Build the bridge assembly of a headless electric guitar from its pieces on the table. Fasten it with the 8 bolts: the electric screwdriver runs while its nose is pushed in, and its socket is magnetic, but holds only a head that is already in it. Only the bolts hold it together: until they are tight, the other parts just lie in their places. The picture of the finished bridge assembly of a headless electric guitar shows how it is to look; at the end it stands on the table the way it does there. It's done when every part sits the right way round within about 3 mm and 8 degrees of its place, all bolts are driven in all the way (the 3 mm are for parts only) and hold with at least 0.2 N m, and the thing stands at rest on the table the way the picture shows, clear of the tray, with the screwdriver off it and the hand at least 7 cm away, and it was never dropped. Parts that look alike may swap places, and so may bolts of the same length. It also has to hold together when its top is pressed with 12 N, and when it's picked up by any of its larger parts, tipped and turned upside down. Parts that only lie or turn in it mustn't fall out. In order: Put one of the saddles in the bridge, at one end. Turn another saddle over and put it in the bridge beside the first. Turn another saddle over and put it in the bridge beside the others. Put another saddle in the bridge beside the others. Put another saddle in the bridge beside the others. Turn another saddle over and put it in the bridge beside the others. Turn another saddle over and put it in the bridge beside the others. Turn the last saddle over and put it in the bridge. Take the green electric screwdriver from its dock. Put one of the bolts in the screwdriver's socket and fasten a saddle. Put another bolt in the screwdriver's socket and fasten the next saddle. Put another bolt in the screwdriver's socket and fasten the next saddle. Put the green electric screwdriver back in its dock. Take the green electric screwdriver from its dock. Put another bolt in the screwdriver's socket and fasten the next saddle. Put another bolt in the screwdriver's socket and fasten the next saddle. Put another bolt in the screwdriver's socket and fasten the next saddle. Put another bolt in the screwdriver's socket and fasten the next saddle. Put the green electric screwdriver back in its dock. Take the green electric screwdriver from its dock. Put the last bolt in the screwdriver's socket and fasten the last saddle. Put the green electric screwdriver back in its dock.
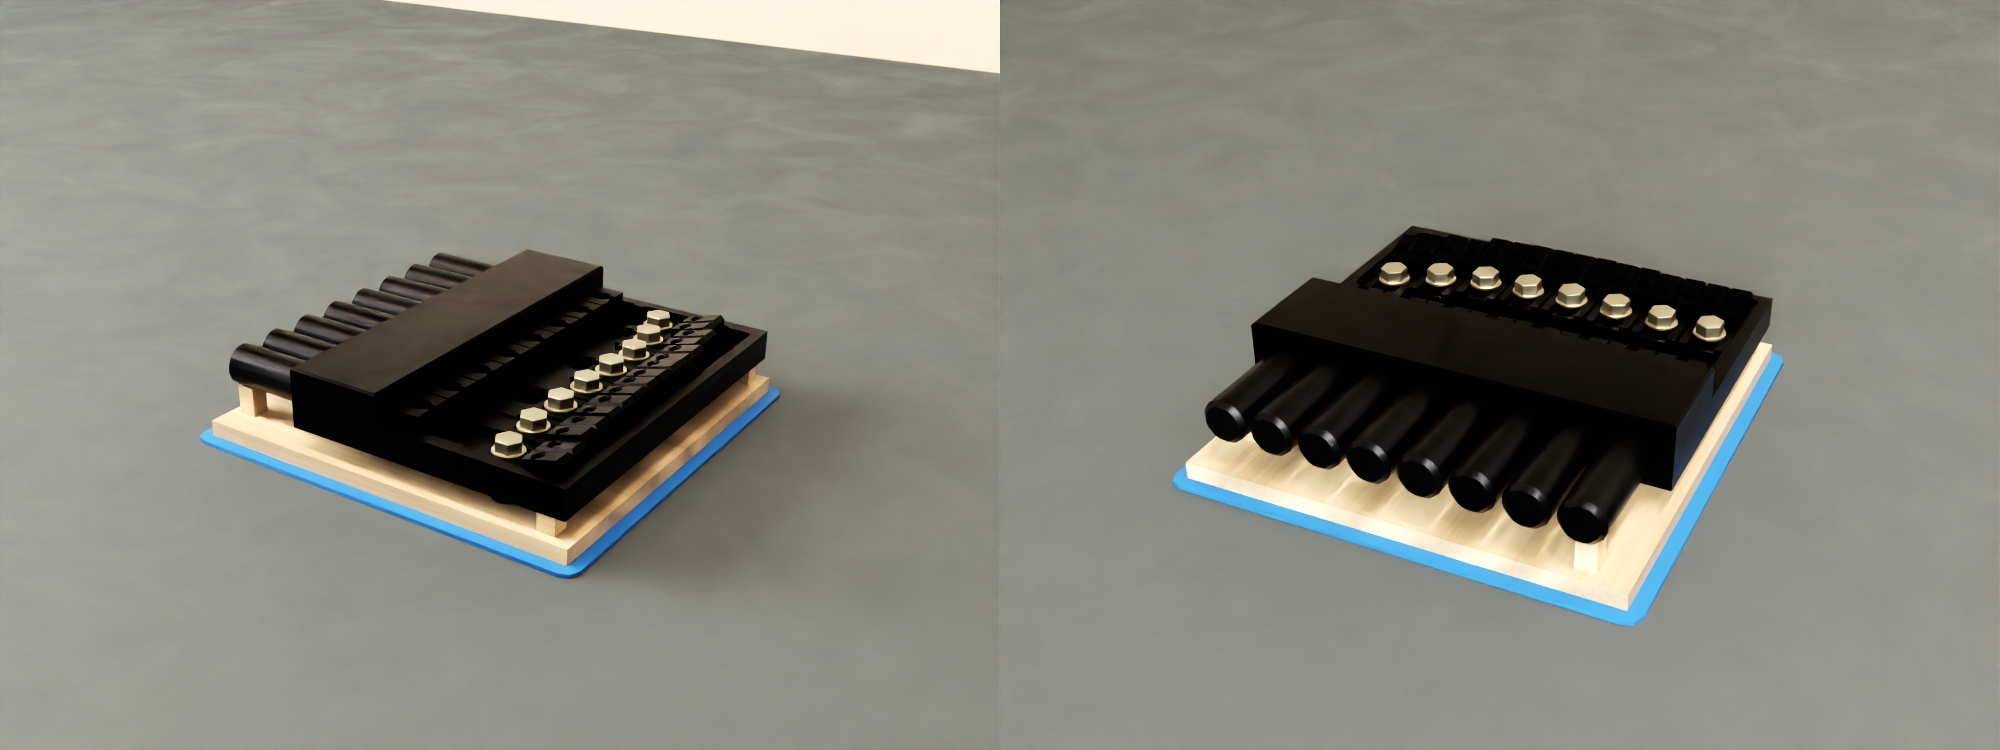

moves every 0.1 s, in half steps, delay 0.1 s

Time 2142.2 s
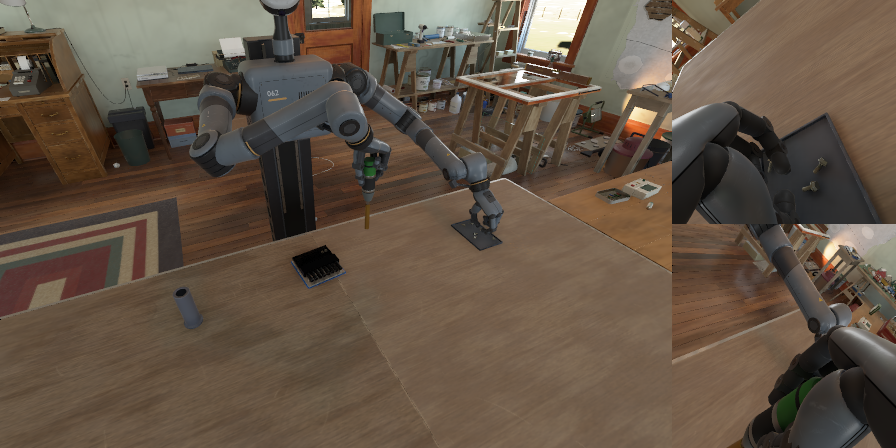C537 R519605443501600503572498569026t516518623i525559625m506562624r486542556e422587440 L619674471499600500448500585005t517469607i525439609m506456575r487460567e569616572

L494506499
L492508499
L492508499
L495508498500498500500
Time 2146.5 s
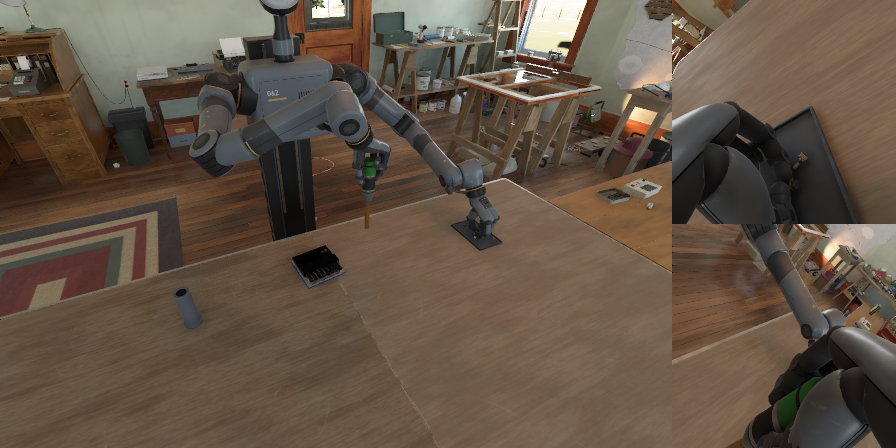C537 R519605443501600503572498569025t516518623i525559625m506562624r486542556e422587440 L617679470499600500447500585000t517461606i524449609m506456568r487459561e567618570

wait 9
Lm500500501
hold
L500498500
L500496500
L500490500
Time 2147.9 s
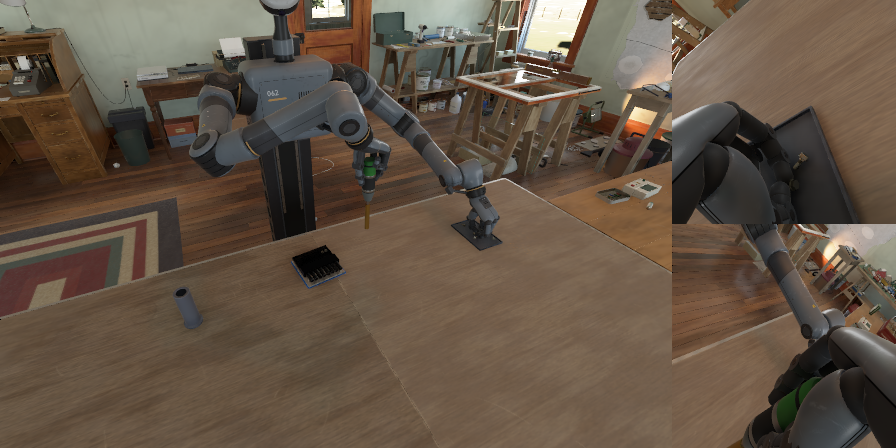C537 R519605443501600503572498569025t516518623i525559625m506562624r486542556e422587440 L617679470499600500447500585000t517461606i524449609m506456569r487459560e567618570

L499486502t501499500
L499482502
L499476502
L496472498499500502500
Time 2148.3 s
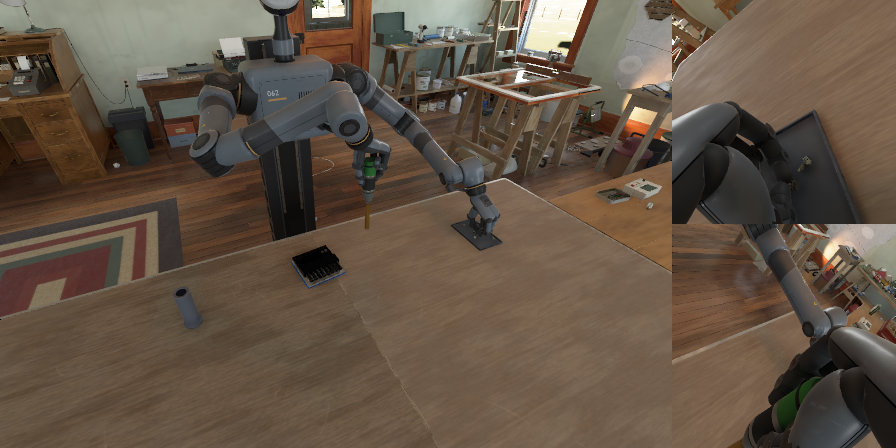C537 R519605443501600503572498569025t516518623i525559625m506562624r486542556e422587440 L617677470499600500447500585000t517461607i524449609m506456569r487459560e567618571

L485480495500500509500
L467488490501498518500
L453490483499496528500
L443490481498496534500
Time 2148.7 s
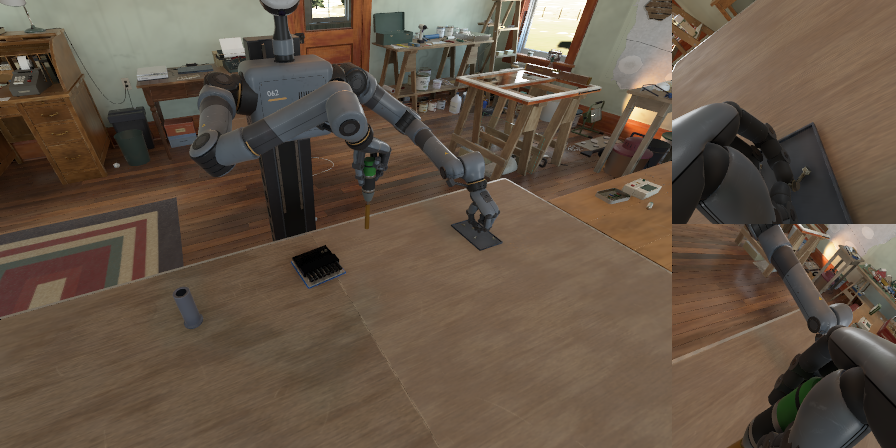C537 R519605443501600503572498569025t516518623i525559625m506562624r486542556e422587440 L613673469493600500447496585000t517461607i524449609m506456569r487459560e568616571

L436488481498496539500
L435488480498496539500t501498500i500504498
L434490482498496539500
L436490482496496538500
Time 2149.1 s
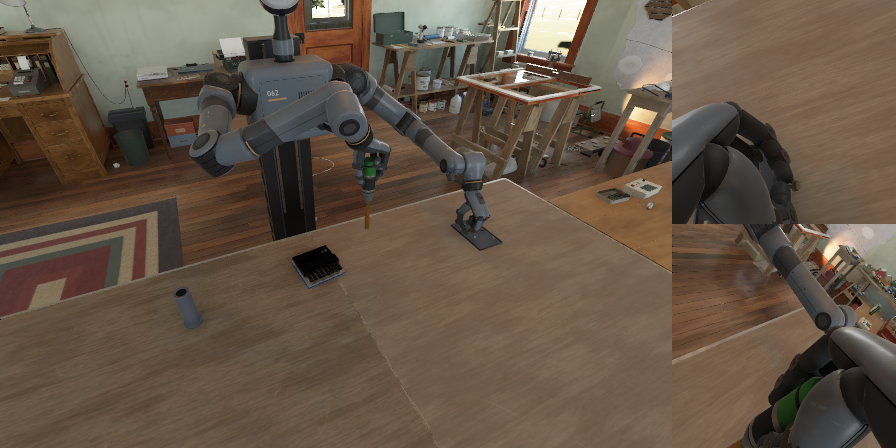C537 R519605443501600503572498569025t516518623i525559625m506562624r486542556e422587440 L600670465466594498447483583000t517461607i524449609m506456569r487459560e568617569

L436490482496496538500
L435490480496496538500
Rt503529492 L435492478496496538500
L435494478496496538500
